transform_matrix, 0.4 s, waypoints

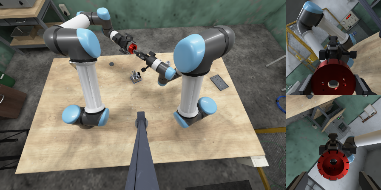R 461 -8 271, 71 71 -1, -50 50 71, 85. L 511 41 270, -71 -70 0, -50 50 -71, 68. Camera -103 -4 839, 38 -2 -92, -6 -100 0
right matrix: -0.506 -0.496 0.706 0.461 0.497 0.501 0.709 -0.008 -0.705 0.709 -0.007 0.271; gripper: 0.085
left matrix: -0.498 -0.499 -0.709 0.511 0.503 0.500 -0.705 0.041 0.706 -0.708 0.002 0.270; gripper: 0.068

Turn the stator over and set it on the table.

right matrix: -0.500 -0.502 0.706 0.491 0.496 0.502 0.709 0.022 -0.710 0.704 -0.001 0.271
left matrix: -0.497 -0.499 -0.709 0.511 0.504 0.500 -0.705 0.041 0.706 -0.708 0.003 0.271; gripper: 0.059
